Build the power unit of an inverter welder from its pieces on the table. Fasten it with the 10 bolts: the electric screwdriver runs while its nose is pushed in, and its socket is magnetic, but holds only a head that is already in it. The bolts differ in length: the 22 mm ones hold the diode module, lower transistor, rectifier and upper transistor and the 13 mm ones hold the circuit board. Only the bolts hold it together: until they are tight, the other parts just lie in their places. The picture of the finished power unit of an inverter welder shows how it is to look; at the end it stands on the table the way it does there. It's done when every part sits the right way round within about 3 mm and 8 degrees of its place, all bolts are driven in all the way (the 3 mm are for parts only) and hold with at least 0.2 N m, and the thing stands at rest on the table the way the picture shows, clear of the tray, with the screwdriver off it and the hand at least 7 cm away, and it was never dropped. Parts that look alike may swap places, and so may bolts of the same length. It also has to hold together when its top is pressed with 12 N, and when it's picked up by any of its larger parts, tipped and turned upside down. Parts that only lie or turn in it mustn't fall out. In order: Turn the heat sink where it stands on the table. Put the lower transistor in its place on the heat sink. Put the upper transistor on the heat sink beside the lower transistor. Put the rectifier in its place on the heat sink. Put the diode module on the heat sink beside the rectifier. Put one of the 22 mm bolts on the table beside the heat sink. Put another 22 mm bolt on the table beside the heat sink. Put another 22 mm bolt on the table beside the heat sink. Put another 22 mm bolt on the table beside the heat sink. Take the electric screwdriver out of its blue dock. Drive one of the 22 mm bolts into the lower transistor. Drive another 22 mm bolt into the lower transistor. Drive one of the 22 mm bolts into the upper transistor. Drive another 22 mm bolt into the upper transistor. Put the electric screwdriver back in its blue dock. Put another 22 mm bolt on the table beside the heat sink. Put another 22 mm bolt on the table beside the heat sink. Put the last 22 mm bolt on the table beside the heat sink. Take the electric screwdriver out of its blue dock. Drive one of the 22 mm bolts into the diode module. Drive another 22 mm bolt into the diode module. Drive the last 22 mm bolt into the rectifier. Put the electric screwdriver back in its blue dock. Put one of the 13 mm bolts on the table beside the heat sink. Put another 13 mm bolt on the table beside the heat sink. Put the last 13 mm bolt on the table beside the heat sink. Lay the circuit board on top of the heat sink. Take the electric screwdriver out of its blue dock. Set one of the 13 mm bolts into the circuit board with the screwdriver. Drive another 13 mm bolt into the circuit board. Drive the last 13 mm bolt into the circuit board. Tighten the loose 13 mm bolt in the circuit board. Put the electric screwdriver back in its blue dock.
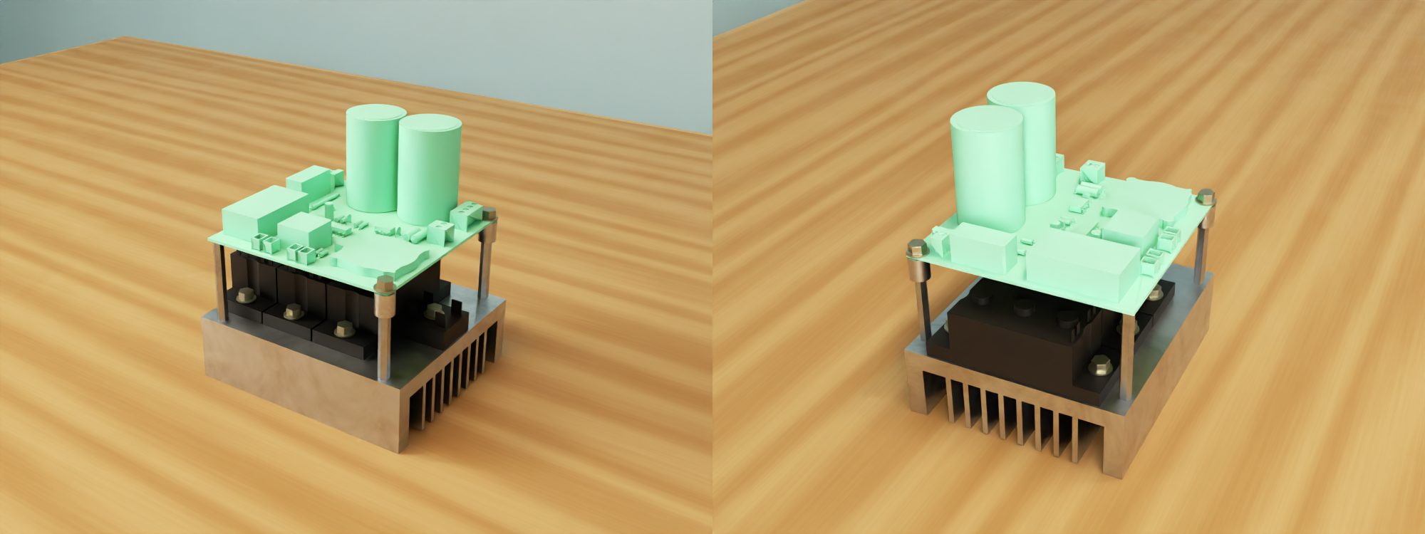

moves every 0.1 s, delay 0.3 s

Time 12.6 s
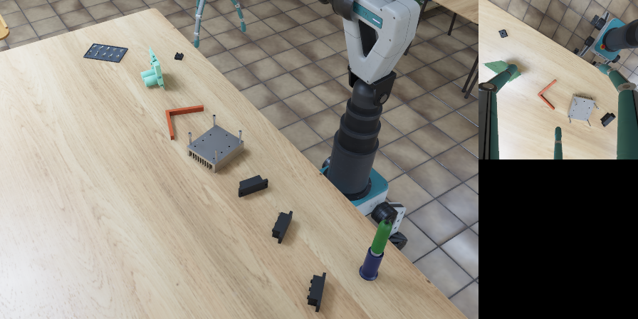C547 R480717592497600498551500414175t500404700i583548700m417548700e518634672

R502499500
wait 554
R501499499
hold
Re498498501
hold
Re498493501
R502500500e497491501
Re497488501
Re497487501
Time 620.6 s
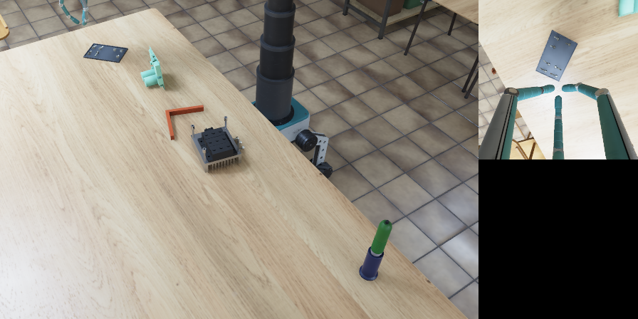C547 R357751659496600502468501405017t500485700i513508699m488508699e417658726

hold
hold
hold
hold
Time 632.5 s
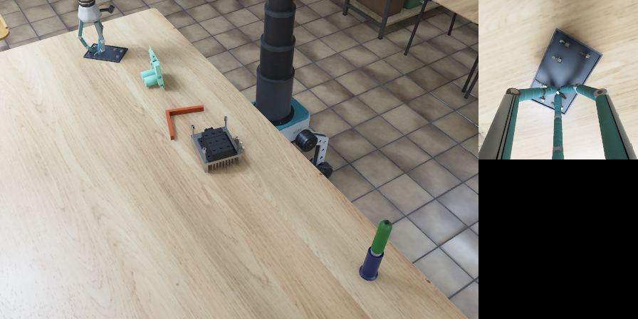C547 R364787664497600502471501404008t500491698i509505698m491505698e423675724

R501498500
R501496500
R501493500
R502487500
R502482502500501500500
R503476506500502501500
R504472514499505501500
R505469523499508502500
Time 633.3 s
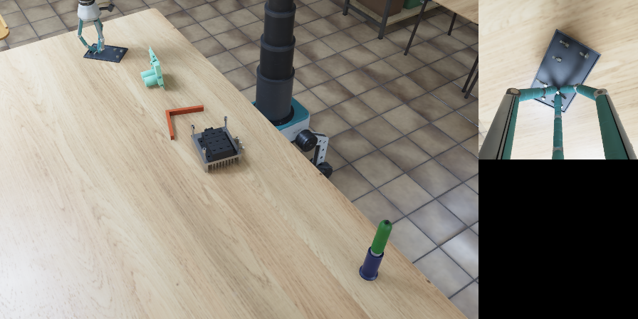C547 R364785664497600502471501404008t500491698i509505698m491505698e423674725

R507470535498512502500
R510472545498515503500
R512476554498518503500m504500499
R512477558497520504500e514481565
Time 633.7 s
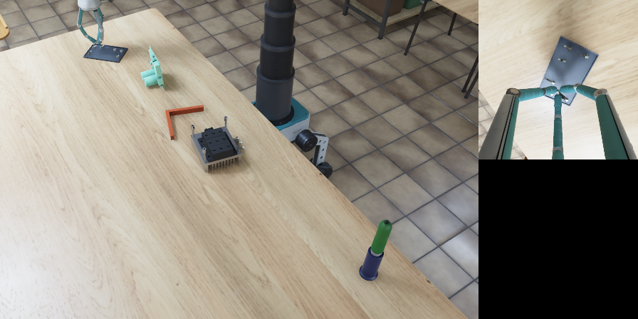C547 R365776669495600501464499407008t500491698i509505698m491505698e422671733

R512478560497521504500
R513479561496521504500m503498499
R513479561496521503500
R512479561496521503500
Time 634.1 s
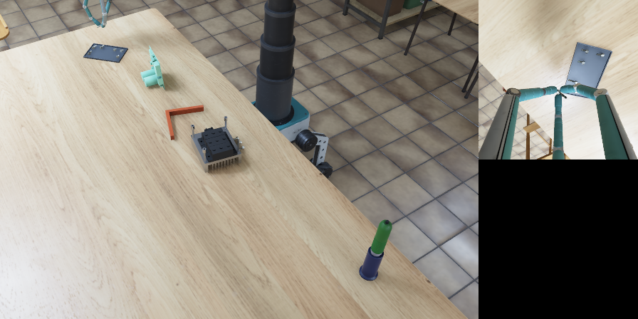C547 R368768687490600500446495416008t500491698i509505698m491505698e425665754

R512478560496521503500
R512478560495521503500
R513478560495521503500
R513478559495520503500
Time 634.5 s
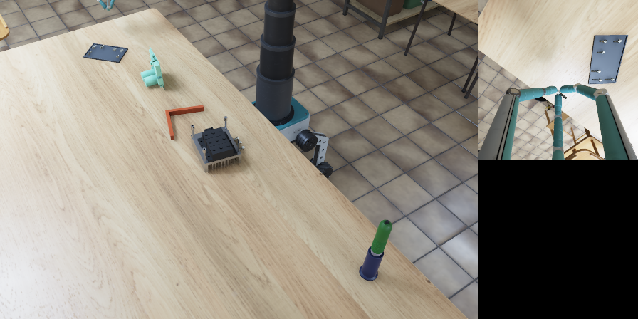C547 R371762707486599498428488432008t500491698i509505698m491505698e433658775

R512481553495518503500
R510484545496515502500
R508488534497512502500
R506491523498508501500
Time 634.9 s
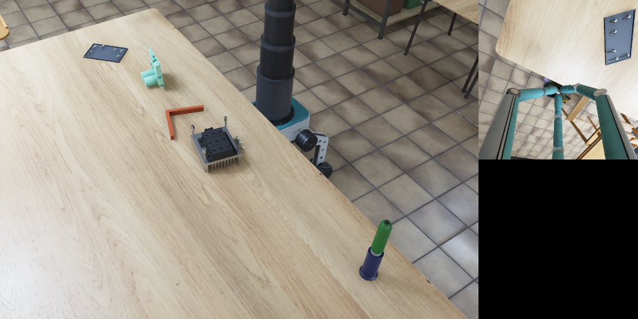C547 R375755727481598497414482452007t500491698i509505698m491505698e444648792

R504494513499505500500
R503496507499502500500
R502498502i497498500
hold
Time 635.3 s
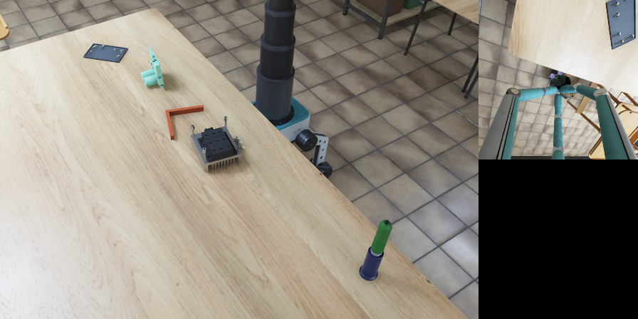C547 R377752738479598496409478465007t500491698i509505698m491505698e452640800

hold
Ri497499499
hold
B500502500
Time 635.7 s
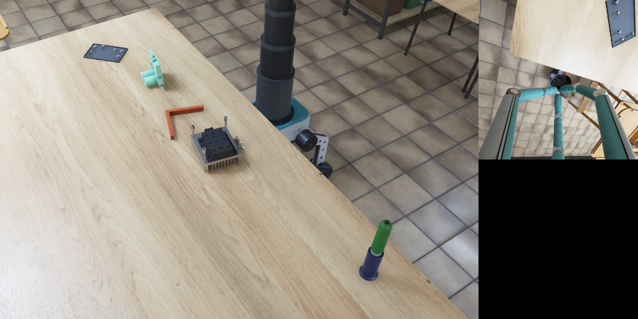C547 R377751739479598495409478466007t500491698i509505699m491505698e454639801

B500506500
B500511500
B500516500
B500521500
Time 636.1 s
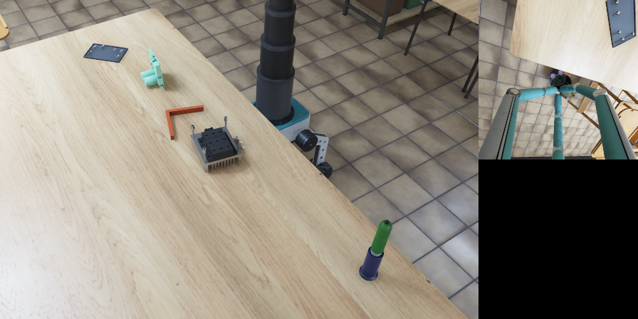C547 R378751739479598495409478466007t500491698i509505699m491505698e454639801

B500526500
Rm502499499 B499530500
B499534500
B500537501
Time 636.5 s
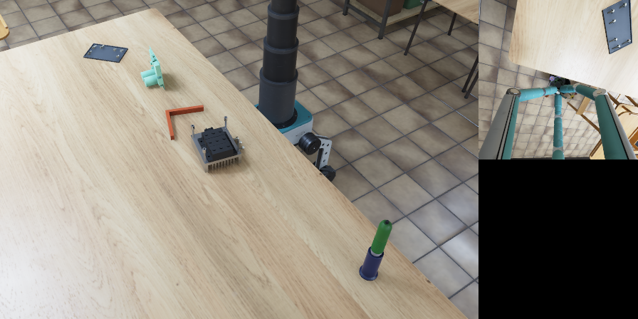C547 R382751732479598495409478466007t500491698i509505699m491505698e457639795

Ri497500499 B500541500
B500546500
B500551500
Ri497499499 B499555500
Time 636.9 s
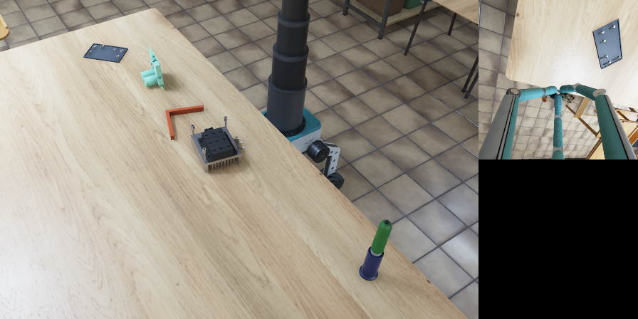C547 R390751719479598495409478466007t500491698i509505699m491505698e465639783

B499558500
B500561501
B500563501
B499565500
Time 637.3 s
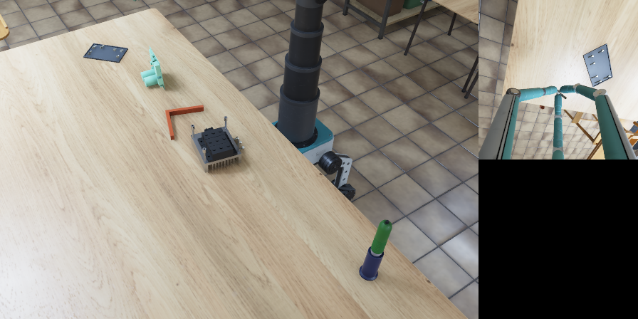C547 R402752701479598495409478466008t500491698i509505699m491505698e477639765

B499567500
Ri497498499 B500569500
B500571500
B499573500
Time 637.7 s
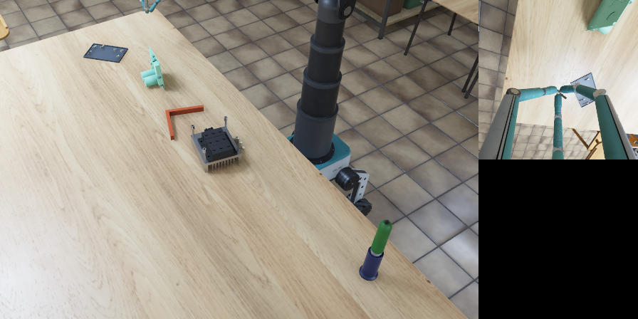C547 R418751676479598495409478466008t500491698i509505699m491505698e492639742

Ri497499499 B499575501
Rm503499500 B500575501
B500575500
B499575500
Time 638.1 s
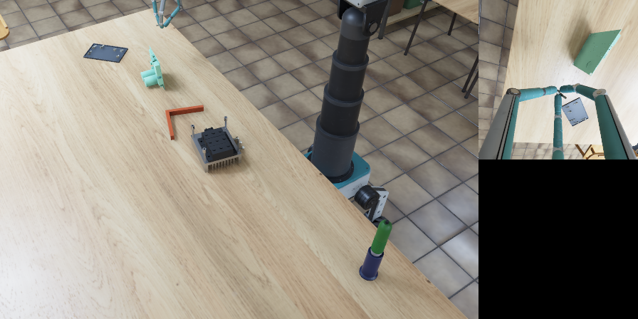C547 R435752651479598495409478466007t500491698i509505699m491505698e509639716

B499574500
B499573500
B500573501
Rm503498499 B500573501
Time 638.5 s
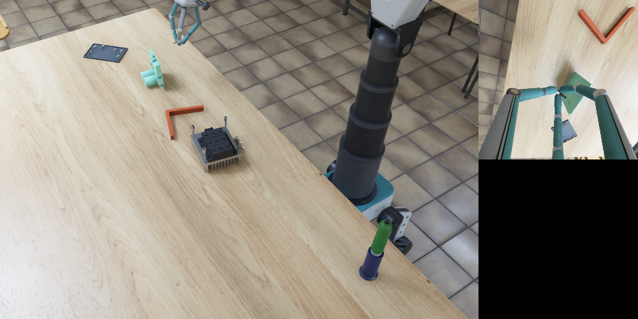C547 R453751622479598495409478465007t500491698i509505699m491505699e526639688

B499571500
B499569500
B500567500
B500565500
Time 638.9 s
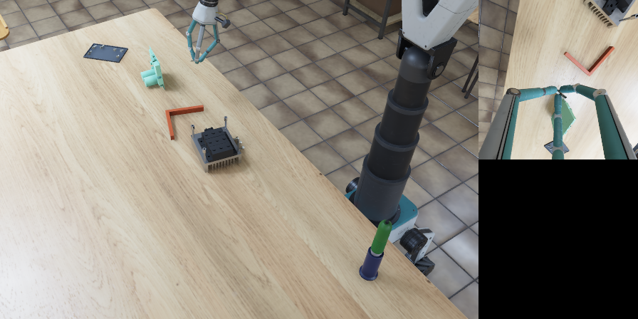C547 R470752596479598495409478465007t500491698i509505699m491505699e544639661

B499561500
B499558500
B500555501
B500552501
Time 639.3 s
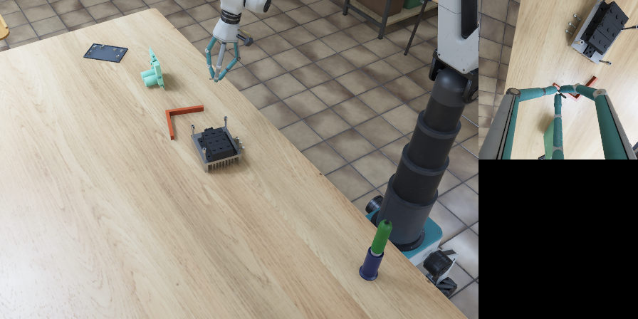C547 R486751571479598495409478465007t500491698i509505699m491505699e560639637

B499548500
B499545500
B500541500
Ri498499499 B500537500
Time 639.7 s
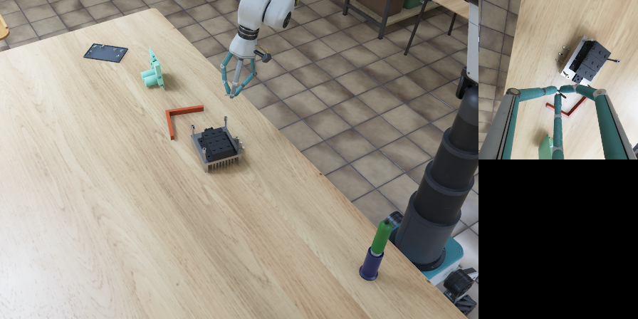C547 R499752552479598495409478465007t500491698i509505699m491505699e573639616

Rm504499498 B500532500
B500527500
B500522500
Rm503499499 B500517500
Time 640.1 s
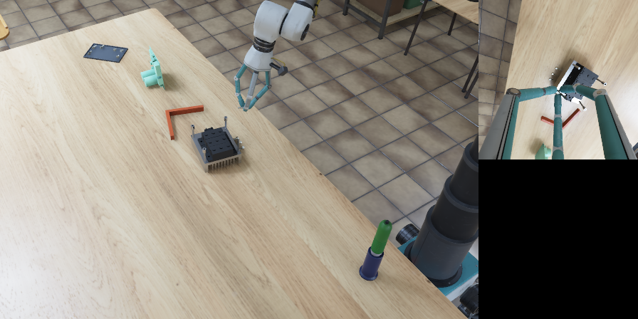C547 R509751537479598495409478465007t500491698i509505698m491505699e583639601

B500513500
B500509500
Rm502498499
hold
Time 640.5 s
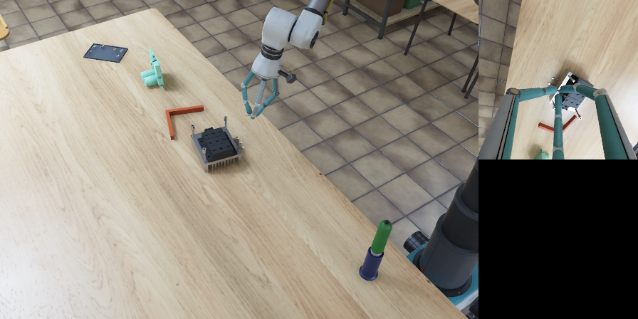C547 R514751530479598495409478465007t500491698i509505698m491505698e589639593

Ri497499499
hold
hold
hold
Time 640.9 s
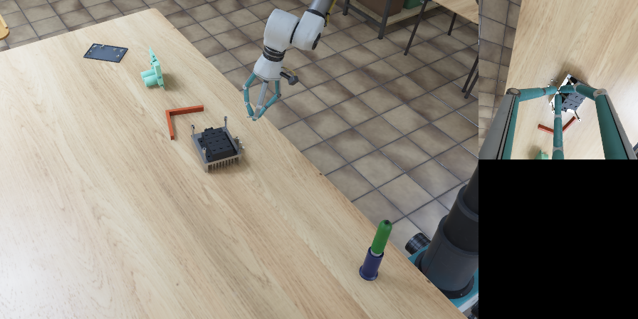C547 R514751528479598495409478465007t500491698i509505698m491505698e590639591

hold
hold
hold
hold
